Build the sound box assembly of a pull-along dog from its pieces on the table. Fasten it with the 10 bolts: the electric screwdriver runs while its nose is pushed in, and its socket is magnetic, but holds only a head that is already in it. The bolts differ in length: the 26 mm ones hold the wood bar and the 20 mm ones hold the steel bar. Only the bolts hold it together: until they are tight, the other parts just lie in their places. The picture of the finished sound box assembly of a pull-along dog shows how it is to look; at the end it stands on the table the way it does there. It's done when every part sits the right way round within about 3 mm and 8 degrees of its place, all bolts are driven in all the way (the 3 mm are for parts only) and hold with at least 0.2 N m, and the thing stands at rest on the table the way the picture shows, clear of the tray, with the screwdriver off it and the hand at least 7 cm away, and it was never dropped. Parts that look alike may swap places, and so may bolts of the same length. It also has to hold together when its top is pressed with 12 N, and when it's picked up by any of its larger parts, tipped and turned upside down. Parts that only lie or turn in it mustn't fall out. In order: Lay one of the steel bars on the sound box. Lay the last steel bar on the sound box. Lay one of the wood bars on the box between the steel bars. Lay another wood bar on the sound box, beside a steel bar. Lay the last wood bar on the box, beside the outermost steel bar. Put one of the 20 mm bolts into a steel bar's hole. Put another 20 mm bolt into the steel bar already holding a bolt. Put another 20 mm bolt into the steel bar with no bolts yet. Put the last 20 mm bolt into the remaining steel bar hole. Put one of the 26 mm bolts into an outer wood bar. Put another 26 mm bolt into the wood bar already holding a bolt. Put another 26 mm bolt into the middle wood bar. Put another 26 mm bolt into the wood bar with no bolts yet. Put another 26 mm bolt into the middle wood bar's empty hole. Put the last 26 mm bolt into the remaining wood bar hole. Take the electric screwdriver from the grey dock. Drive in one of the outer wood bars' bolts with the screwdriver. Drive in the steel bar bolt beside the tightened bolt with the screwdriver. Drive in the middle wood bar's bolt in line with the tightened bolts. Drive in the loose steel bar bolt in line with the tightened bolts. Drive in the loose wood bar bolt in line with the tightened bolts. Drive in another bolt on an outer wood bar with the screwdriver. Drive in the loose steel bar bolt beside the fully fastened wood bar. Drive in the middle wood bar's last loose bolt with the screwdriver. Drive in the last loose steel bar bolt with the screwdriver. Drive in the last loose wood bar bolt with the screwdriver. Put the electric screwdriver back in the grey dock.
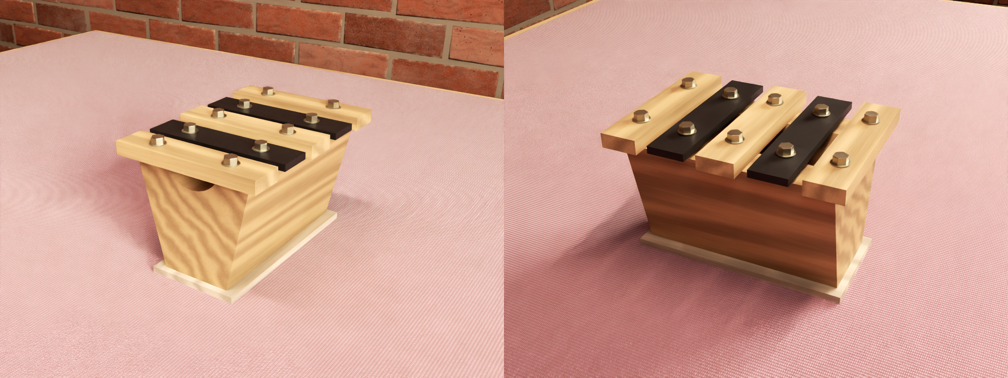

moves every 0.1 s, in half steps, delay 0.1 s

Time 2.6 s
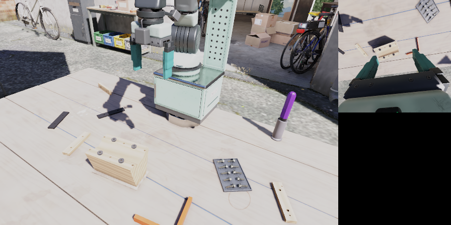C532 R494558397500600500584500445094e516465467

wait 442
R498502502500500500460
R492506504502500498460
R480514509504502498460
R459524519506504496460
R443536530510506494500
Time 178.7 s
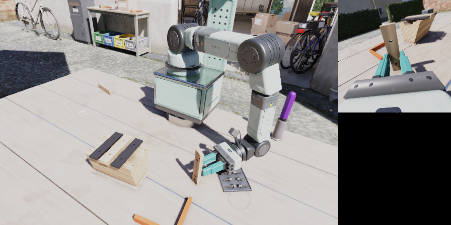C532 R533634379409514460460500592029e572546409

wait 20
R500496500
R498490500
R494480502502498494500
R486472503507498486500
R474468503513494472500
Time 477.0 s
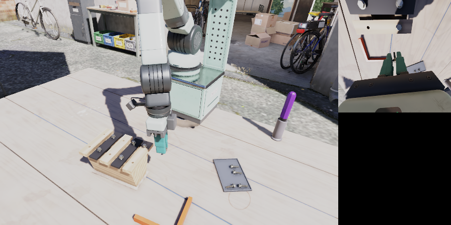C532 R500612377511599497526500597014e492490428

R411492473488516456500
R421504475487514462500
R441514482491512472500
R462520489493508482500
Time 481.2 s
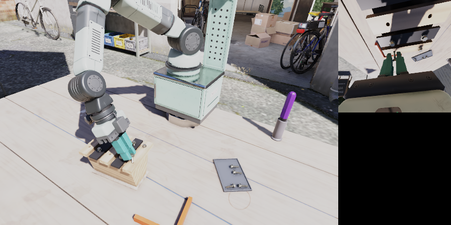C532 R478614371544588483538499592014e456509442

R500508500
R498510500
R498512502
R500512502
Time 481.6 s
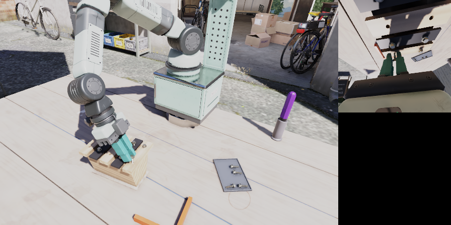C532 R478616371545588484538498592014e455510442

R500512500
R500508500
hold
hold
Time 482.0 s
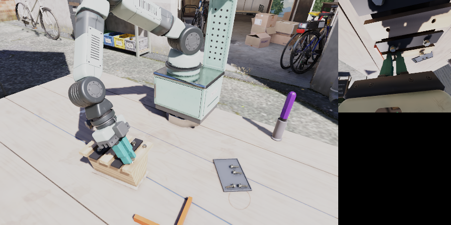C532 R478618371545588484538498592014e454512441

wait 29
R500500500500500500514
R500500500500500500504
hold
hold
hold
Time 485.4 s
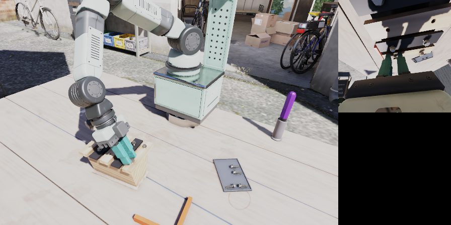C532 R478618371545588484538498592018e454512441

hold
hold
hold
hold
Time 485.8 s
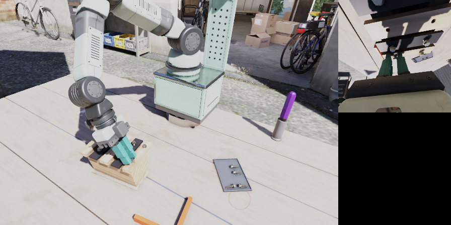C532 R478618371545588484538498592018e454512441

hold
hold
hold
hold
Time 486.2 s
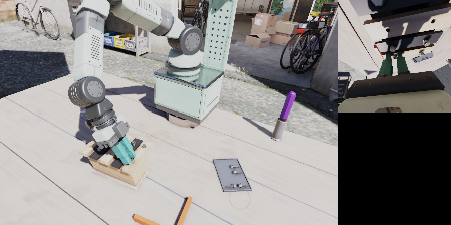C532 R478618371545588484538498592018e454512441

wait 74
R500496500
R500492500
R502482500
R504472500
R514470501502498508500
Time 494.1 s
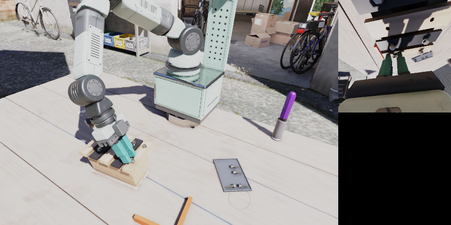C532 R478616371545588484538498592018e455510442

R528474501505494516500
R552486504509490526500
R572498505511486536500
R586512503510482544500
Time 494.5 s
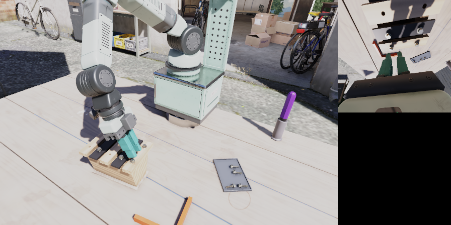C532 R484611372536593488535498594018e464502439

R588522501510482548500
R594526501508482550500
R592526501506482550500
R588524501504484550500
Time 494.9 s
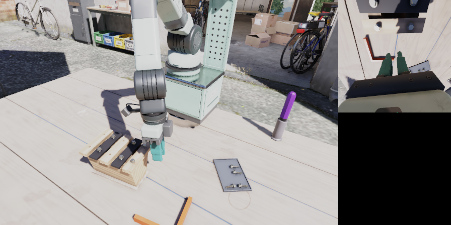C532 R502615372505600498523501597018e494493424

R590526501502484550500
R592530501500484550500
R594536503500484552500
R592538503498484550500e658566490
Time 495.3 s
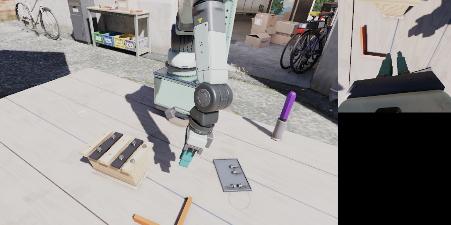C532 R521621372470595499511504599018e530496415

R592538505498484550500
R590538507496486550500
R590540507494486550500
R588542505492486546500
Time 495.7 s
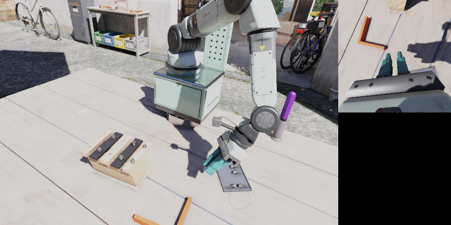C532 R539628372439579494498506600018e560512414

R580540503490488542500
R568540504493488536500
R548534504493492528500
R530526501495496516500
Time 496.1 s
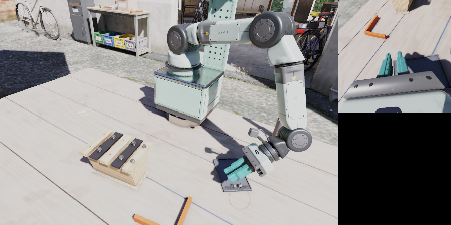C532 R556637373419556484487509599018e582534419

R514516501498498508500
R504508500
hold
hold
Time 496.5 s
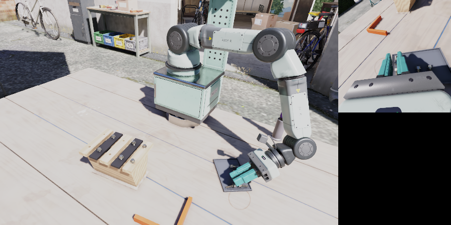C532 R560640373415549482484510598018e586543421

hold
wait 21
R500504500
R500508500
R500514500
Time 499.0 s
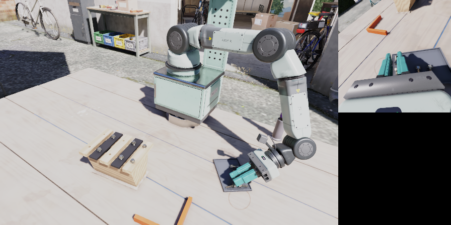C532 R560641373415549482484510598018e586543421

R500518500
R500518500
R500514500
hold
